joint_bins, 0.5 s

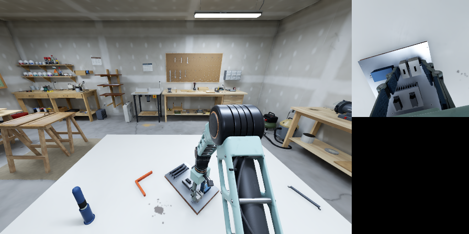R joints -2 33 -1 112 2 35 141, 480 6 57, -1 0 -100, -62 78 1, 62. Torso joints 305. Base. Camera 13 135 720, 93 0 -37, 0 -100 0

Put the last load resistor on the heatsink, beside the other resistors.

129 118 128 128 127 138 124 188 128 128 128 128
